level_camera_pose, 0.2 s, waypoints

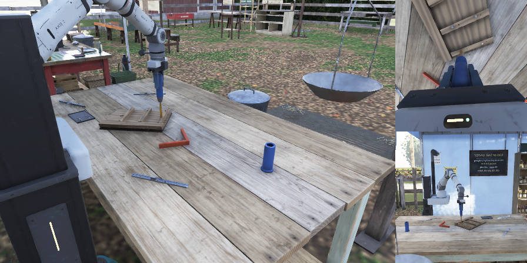R -183 371 1275, 0 100 0, 38 0 92, 32. Base. Camera 578, 0 44 90, 100 0 0
R454593569500600500538500592032 B500500500

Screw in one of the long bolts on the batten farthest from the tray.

R454595569500600500538500592000
